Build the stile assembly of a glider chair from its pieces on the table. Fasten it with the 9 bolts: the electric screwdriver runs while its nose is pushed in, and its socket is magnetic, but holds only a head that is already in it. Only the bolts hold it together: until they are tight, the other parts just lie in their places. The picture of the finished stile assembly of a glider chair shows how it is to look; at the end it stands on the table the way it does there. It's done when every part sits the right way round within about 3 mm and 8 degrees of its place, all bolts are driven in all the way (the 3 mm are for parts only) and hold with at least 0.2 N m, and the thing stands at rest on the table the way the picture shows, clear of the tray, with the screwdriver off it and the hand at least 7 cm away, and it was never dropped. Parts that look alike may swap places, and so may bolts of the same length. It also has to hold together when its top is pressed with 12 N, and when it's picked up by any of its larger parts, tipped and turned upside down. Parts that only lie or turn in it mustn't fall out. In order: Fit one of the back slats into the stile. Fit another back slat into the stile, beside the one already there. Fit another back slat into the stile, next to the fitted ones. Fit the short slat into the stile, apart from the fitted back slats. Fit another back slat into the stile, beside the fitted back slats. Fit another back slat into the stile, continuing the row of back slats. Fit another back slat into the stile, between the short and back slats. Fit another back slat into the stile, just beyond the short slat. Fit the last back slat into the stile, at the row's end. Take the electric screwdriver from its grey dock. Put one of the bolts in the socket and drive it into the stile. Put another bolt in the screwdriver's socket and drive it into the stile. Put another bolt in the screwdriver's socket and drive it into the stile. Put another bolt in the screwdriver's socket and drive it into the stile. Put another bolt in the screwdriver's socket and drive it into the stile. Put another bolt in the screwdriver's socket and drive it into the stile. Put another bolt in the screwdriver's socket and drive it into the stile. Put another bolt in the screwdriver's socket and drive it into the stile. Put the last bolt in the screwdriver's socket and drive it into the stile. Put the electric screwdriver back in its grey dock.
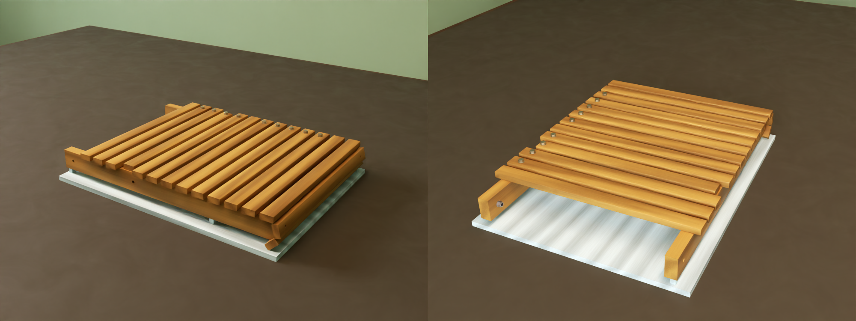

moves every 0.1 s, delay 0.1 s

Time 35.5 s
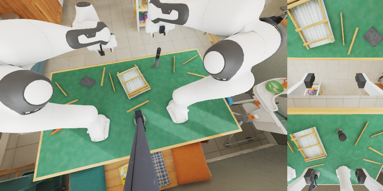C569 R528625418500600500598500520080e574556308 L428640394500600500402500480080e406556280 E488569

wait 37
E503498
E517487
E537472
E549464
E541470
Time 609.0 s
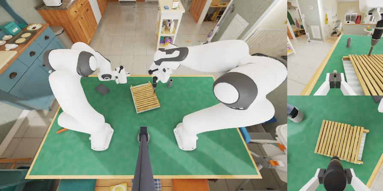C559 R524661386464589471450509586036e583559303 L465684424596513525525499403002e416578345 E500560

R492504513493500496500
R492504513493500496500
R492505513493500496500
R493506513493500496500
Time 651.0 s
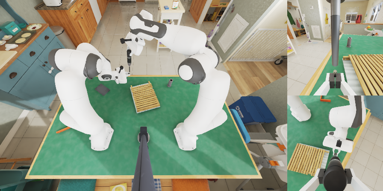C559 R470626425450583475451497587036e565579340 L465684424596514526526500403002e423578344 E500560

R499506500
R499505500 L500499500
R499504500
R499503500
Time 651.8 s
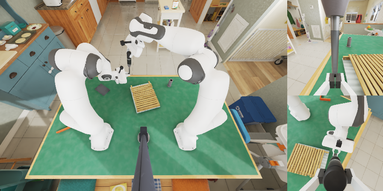C559 R469630425450583474451497587036e565579341 L465684424596514526526500403002e423578344 E500560

R499506499
R499506499
R499506500500500500500
hold
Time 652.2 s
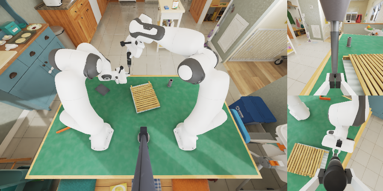C559 R469631425450583475450497587036e565579341 L465685424596515526526500403001e423578344 E500560

hold
hold
R499503499
R499501499
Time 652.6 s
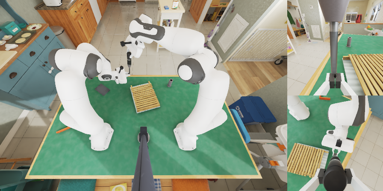C559 R469631425450583475451496587036e565579341 L465685424596514526526500403002e423578344 E500560

R500500499
R500500500
R500500500
hold
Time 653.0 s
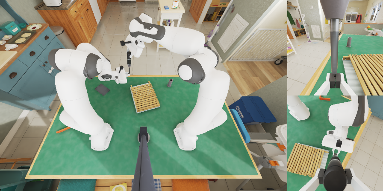C559 R470630425450583475451497587036e565579341 L465684424596514526526500403001e423578344 E500560

hold
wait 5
R500499499
R500496500
R501493500
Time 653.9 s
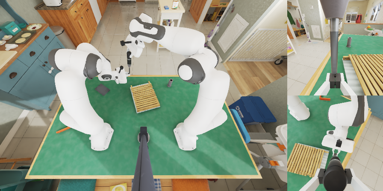C559 R470630425450583475451496587036e565579340 L465684424596514526526500403001e423578344 E500560

R501490500
R501488501
R501488501
R501491501 L500502500
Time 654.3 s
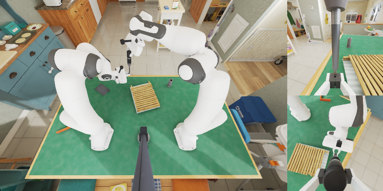C559 R470627425450583475451497587036e565579340 L465684424596514526526500403001e423578344 E500560

R501494500
hold
hold
hold
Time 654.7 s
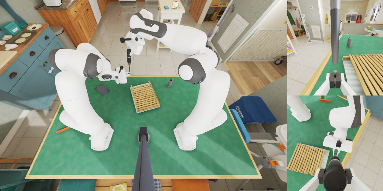C559 R470625425450583475451497587036e565579340 L465684424596514526526500403002e423578344 E500560

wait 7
R500500500
R500501500
R499504500
R499506499
R499507499
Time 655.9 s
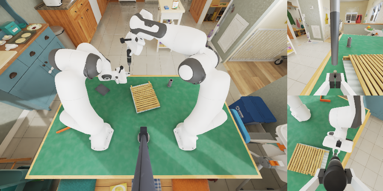C559 R470625425450583475451496587036e565579340 L465684424596514526526500403002e423578344 E500560

R499506500
R500505500 L500499500
R500505500
R500503500
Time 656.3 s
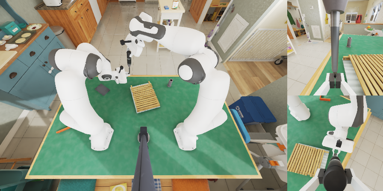C559 R470629425450583475451497587036e565579340 L465684424596514526526500403002e423578344 E500560

R500503500
R499504500
R499505500
R499506500
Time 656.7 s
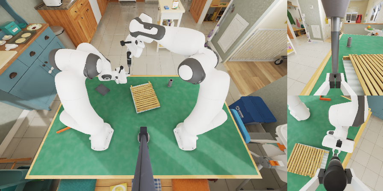C559 R469630425450583475451497587036e565579341 L465685424596514526526500403002e423578344 E500560

R500506500
R500506500
hold
R499505499
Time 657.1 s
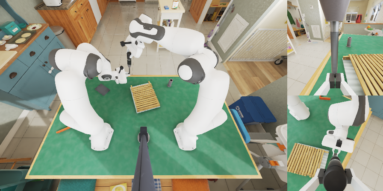C559 R469631425450583475451497587036e565579341 L465685424596514526526500403001e423578344 E500560

hold
R499503499
R500501500
R500500500
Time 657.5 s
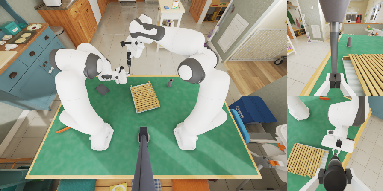C559 R469631425450583475451496587036e565579341 L465685424596514526526500403001e423578344 E500560

R500500500
R499500499
hold
hold
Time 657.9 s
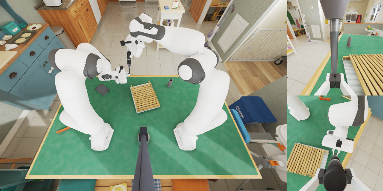C559 R470630425450583475451496587036e565579341 L465684424596514526526500403001e423578344 E500560

R500502499500500500500
hold
R500502500
hold
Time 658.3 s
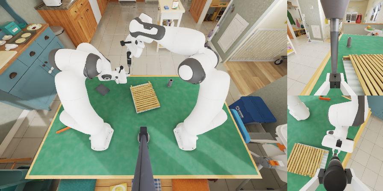C559 R470630425450583475451496587036e565579340 L465684424596514526526500403001e423578344 E500560

hold
R500501500
R500499499
R500496499
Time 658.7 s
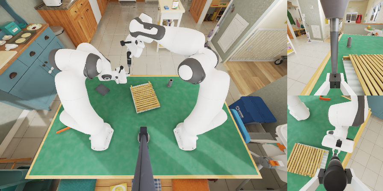C559 R470630425450583475451496587036e565579341 L465684424596514526526500403001e423578344 E500560

R500493500
R501490500
R502488501
R501489501
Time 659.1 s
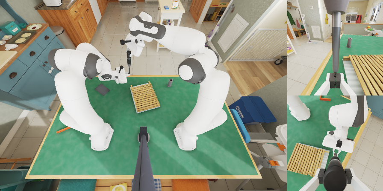C559 R470627425450583475451497587036e565579340 L465684424596514526526500403001e423578344 E500560

R500492501
R500494500
L500501500
hold
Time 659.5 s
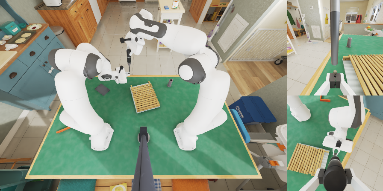C559 R470625425450583475451497587036e565579340 L465684424596514526526500403001e423578344 E500560

hold
hold
hold
hold
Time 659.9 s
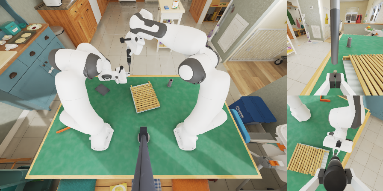C559 R470625425450583475451497587036e565579340 L465684424596514526526500403001e423578344 E500560

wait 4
R500500500
R500501500
R500504500
R500506500
